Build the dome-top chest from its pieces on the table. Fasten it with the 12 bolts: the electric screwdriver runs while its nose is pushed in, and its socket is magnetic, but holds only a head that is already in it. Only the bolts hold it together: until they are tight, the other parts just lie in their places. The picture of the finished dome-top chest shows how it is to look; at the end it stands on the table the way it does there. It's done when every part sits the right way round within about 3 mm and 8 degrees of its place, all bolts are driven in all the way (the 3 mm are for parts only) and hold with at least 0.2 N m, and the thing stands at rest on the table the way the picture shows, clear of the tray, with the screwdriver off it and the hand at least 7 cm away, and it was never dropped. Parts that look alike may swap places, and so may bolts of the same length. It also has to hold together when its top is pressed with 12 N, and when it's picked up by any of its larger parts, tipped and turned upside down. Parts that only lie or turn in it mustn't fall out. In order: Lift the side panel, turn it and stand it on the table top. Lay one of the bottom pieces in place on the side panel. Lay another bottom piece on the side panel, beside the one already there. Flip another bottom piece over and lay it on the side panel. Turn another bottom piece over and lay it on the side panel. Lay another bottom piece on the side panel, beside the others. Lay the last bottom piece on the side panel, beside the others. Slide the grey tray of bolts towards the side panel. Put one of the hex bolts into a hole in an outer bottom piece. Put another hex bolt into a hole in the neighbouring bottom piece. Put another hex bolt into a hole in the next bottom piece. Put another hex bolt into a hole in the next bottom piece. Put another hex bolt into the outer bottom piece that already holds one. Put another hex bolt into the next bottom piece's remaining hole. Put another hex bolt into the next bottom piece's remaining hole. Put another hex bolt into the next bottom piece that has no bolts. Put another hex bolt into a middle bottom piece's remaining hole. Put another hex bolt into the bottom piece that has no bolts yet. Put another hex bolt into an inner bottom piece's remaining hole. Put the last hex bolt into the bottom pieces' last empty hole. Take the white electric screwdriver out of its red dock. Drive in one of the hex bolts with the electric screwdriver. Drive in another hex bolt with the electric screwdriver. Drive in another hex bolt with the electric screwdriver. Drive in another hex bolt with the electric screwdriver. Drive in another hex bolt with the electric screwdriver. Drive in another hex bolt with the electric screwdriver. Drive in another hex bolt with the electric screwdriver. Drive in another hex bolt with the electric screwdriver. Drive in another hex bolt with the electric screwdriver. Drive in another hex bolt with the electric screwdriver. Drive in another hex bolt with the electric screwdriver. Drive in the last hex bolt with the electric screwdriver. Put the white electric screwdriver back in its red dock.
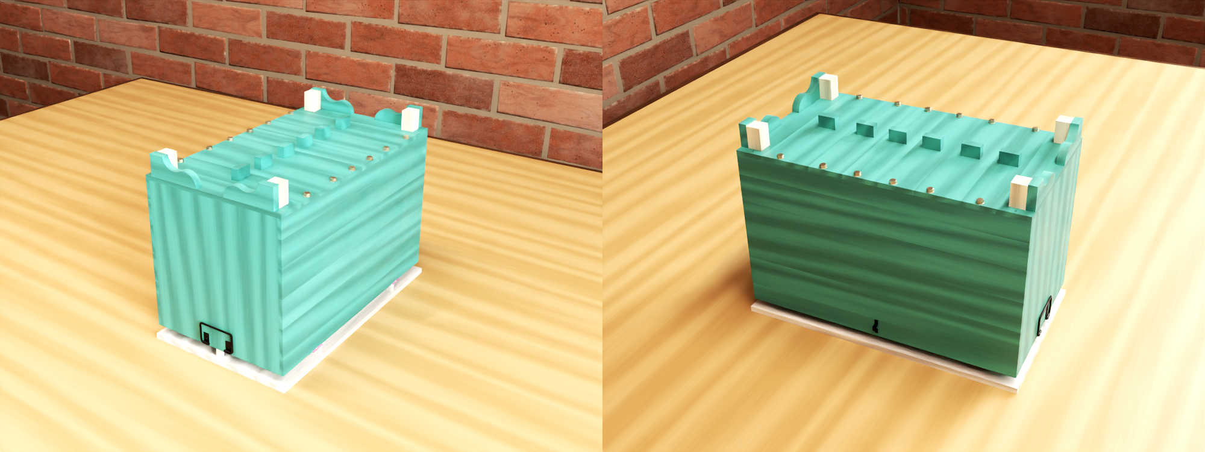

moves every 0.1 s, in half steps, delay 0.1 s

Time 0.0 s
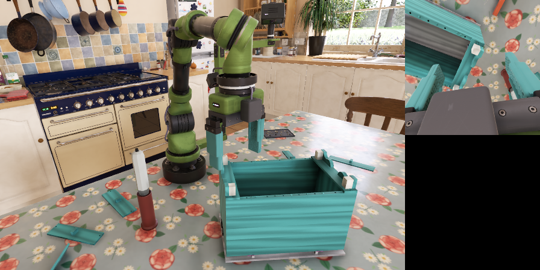C523 R513557358500600500420500440094e486498431

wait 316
R513504499500488500500
R528512498500472500460
R544518497500456500460
R554524497500446500460
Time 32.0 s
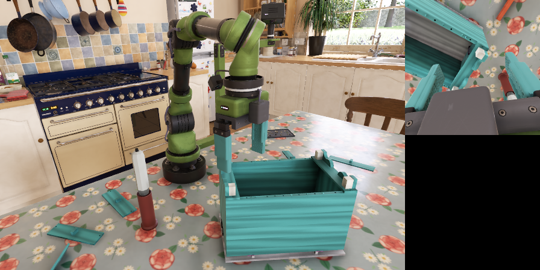C523 R517559358500600500429500430094e487498430

R560526499500440500500
R563526499500438500500
R561526498500438500460
R558526498500440500472
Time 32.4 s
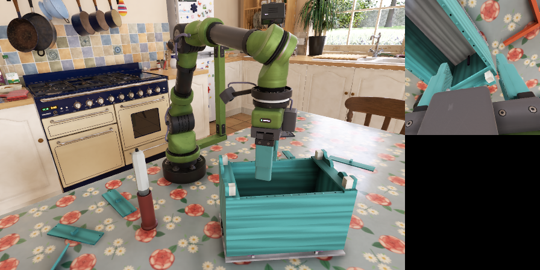C523 R530564358500600500466500406061e491501425

R550524499498448499500
R542520501498458499500
R527512500500472500500
hold
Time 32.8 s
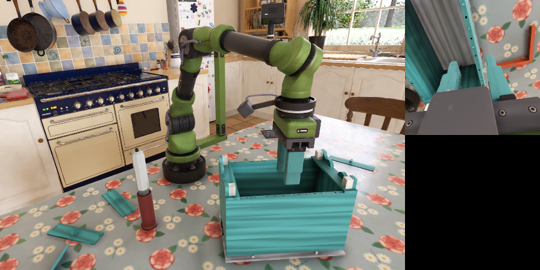C523 R540569358500600500501500400040e495504421

hold
hold
hold
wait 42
R501508498
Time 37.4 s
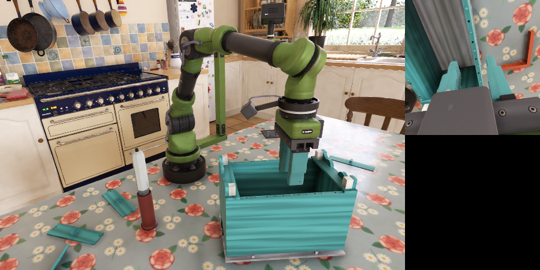C523 R541569358500600500504500400040e495505420

R504526498
R505544496
R505554496
R502558497
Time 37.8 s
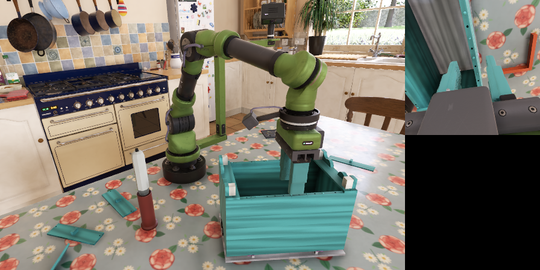C523 R541576357500600500504500400040e496506419

R501560498
R500558497
R501550498
R500538500
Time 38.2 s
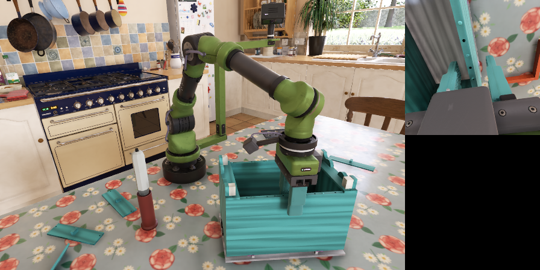C523 R542588357500600500504500400040e497508417

R500518500
hold
R500500500
R500500500500500500460
hold
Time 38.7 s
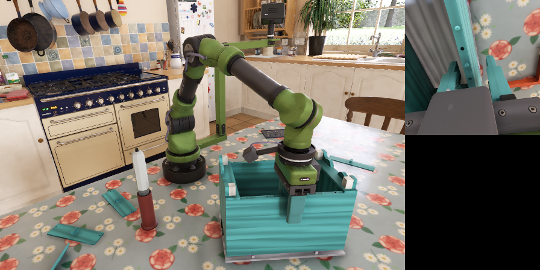C523 R542592357500600500504500400040e498509415

hold
hold
hold
hold
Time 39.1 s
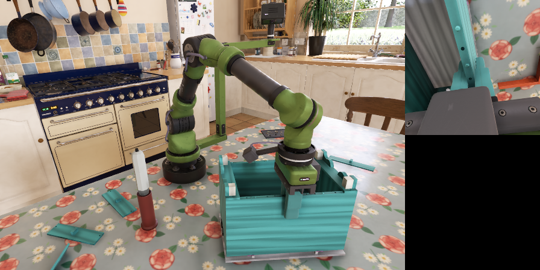C523 R542592357500600500504500400012e498509415

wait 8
R500498500
R500492500
R500486500
R498478499500502500500
R496474502503506500500
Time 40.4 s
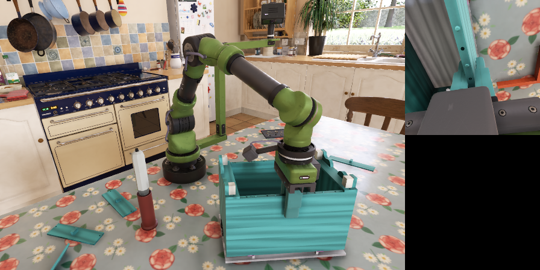C523 R542591357500600498504498400012e497508416

R492466501504514498500
R486464505506520499500
R481464509506524499500
R475468514506526499500
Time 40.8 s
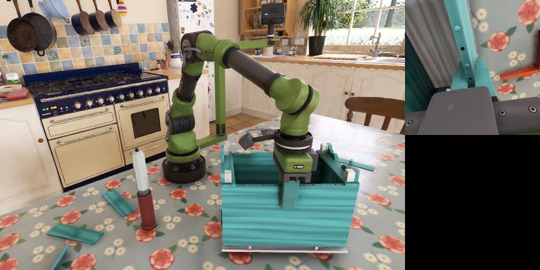C523 R539585357500600499492499400012e496506418

R466474522504528501500
R460482530504528501500
R458490536506530499500
R457494538506532499500
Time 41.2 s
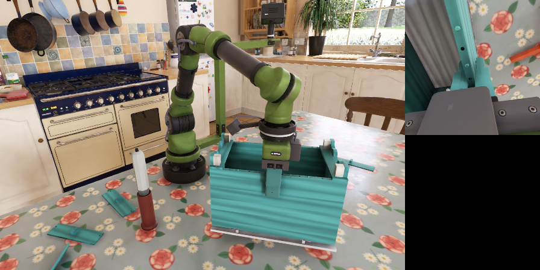C523 R532581362500600499471499404012e493502424

R459494539504532501500
R460496540503532500500
R460500540504530498500
R463506537506530499500
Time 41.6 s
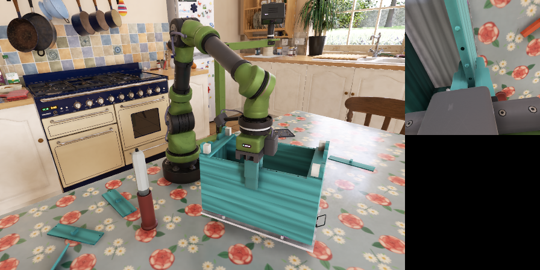C523 R523581370500600499448499415012e488497433

R472514532506528499500
R478520526504524498500
R484522518504522498500
R491520513504518498500
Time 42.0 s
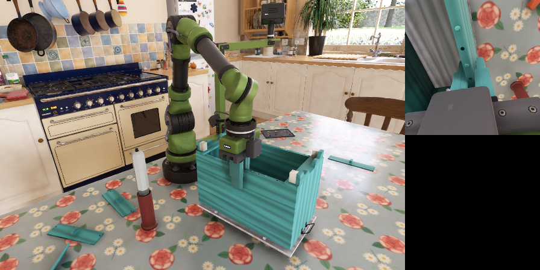C523 R517585376499600499432499427012e485495439

R495518506504510498500
R499514504504504498500
R500510503
R502508501504500495500
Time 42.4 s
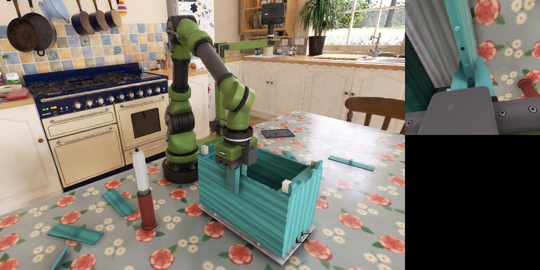C523 R516590377499600500427499432012e485495438

R502506501
R500502500
R500500500502500497500
R500498500
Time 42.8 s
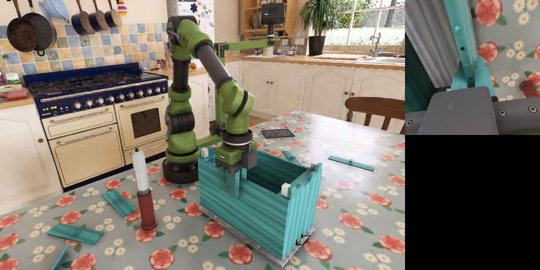C523 R516592377500600500427500432012e485496437

R502498501
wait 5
R500496500502500497528
R500502500498500499500
hold
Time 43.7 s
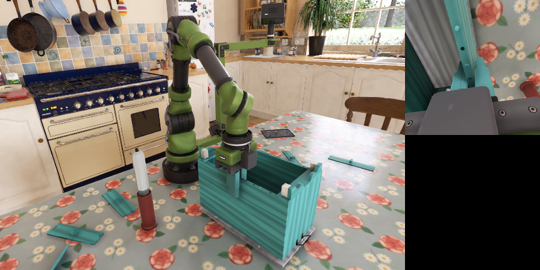C523 R516592377500600500427500432012e485496437

R500502503
hold
hold
hold
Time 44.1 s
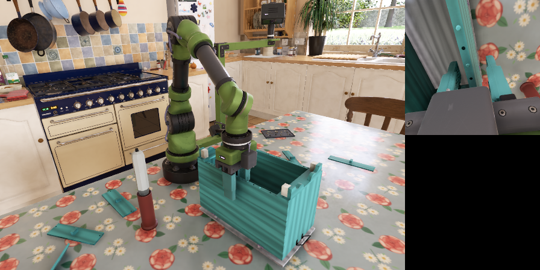C523 R516592377501600499427500432040e485496437

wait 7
R500496500
R500478500
R500454500
R500426500
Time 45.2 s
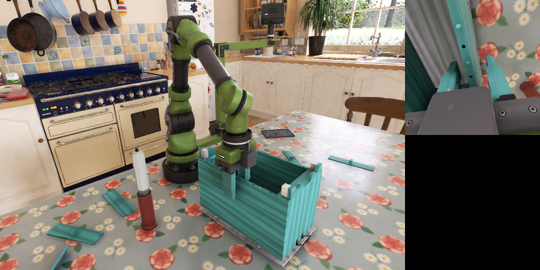C523 R516590377501600500427500432040e485495438

R500408500
R500408500
R500424500
R500456500
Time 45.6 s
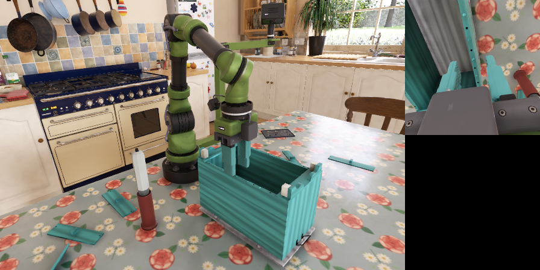C523 R516572377501600499427500432040e482494444

hold
hold
hold
hold
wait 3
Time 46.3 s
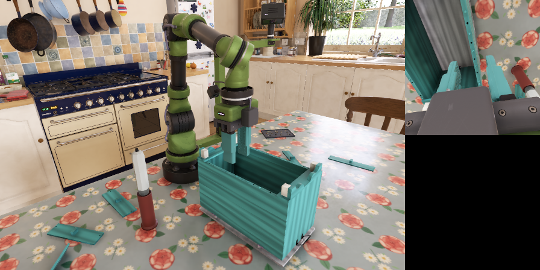C523 R516567377501600500427500432040e481493445

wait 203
R498492499
R498472499
R485456497499506502486
R456452493497516500500
R427462488496526499500
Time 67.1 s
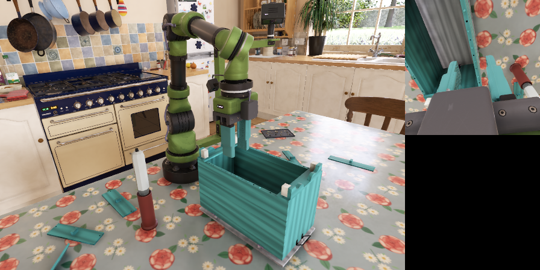C523 R515562377500600499426500433040e481493446

R408480487494534498500
R399498486494538498500
R396508486492538497500
R396512486492538497500
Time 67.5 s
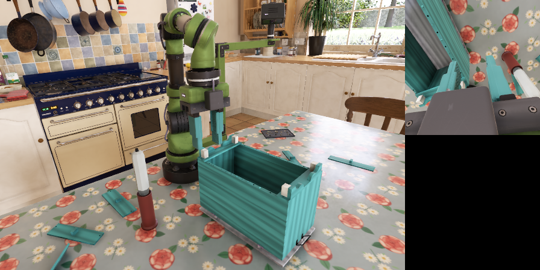C523 R496557374501600495412499452040e477492452

R395514488492538497500
R395518490492538497500
R396520493492538497500
R397524499494538498500
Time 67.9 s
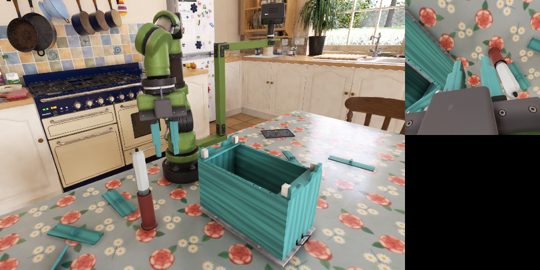C523 R474560371502599489402500479026e475492454

R398528504494538498500
R399532513495538496500
R401534524497536498500
R408538537500536497500
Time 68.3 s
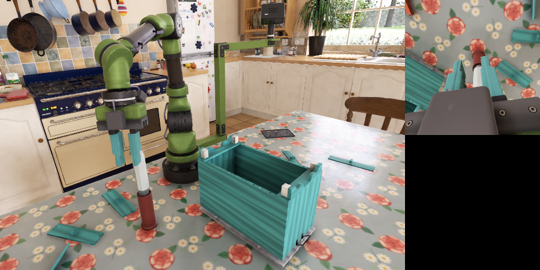C523 R452566371501599484400502507026e473492453

R419544550502536497500
R430550562505534496500
R442554572505532496500
R456558577506530495500
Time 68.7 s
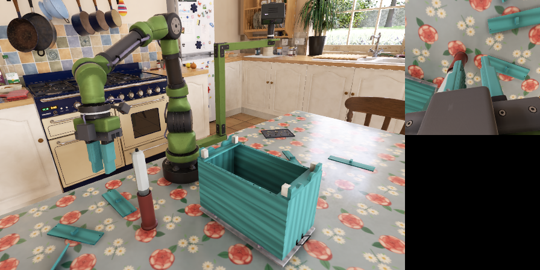C523 R434575381500599486406505533026e472493452

R463562582508530496500
R470566585508530496500
R477568582510528497500
R484572575511528498500
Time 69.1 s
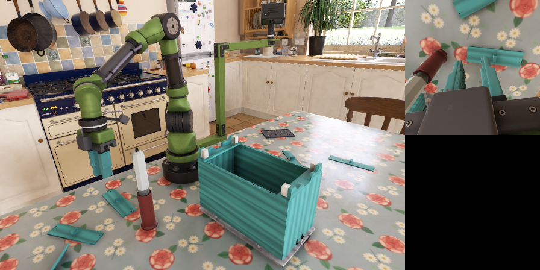C523 R425589398501600490416506553026e471493453

R489574566511526498500
R491570553510522500500
R494558528506514502500
R497542510505508504500
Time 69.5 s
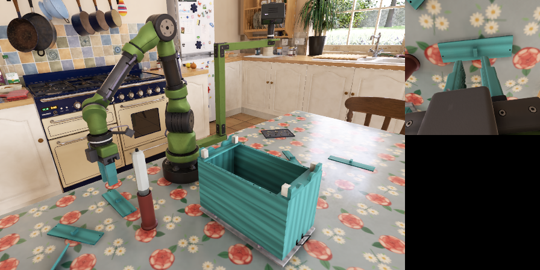C523 R422604412501600498427502569026e468493446

R499520502503504502500
hold
hold
hold
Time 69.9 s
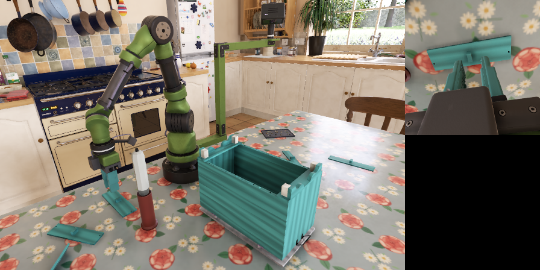C523 R421610414499600500430500572026e467495441

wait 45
R503508500
R506522499
R509534501
R510542503
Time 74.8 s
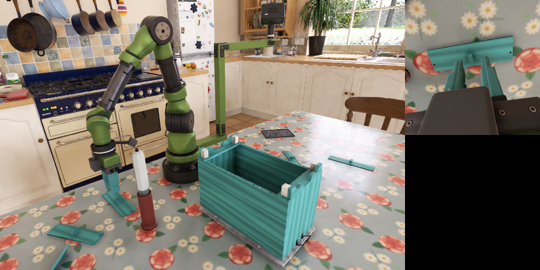C523 R422612414500600500430500571026e466495439

R509544501500502500500
R504540501e487516461
R502528501
hold
